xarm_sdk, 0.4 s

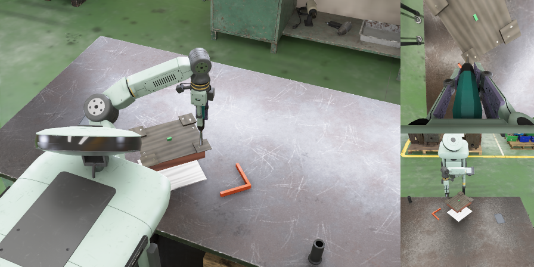R 669 -69 346, 0 0 -100, 98 19 0, 27. Base. Camera -470 -560 1448, 67 29 -69, 39 -92 -1
arm.set_servo_cartesian([668.9, -68.5, 346.4, -179.8, 0.2, 100.8])
arm.set_gripper_position(189)
base.move(0.0, 0.0, 0.0)

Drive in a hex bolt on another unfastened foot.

arm.set_servo_cartesian([676.5, -66.8, 345.4, -179.8, 0.4, 100.9])
arm.set_gripper_position(2)
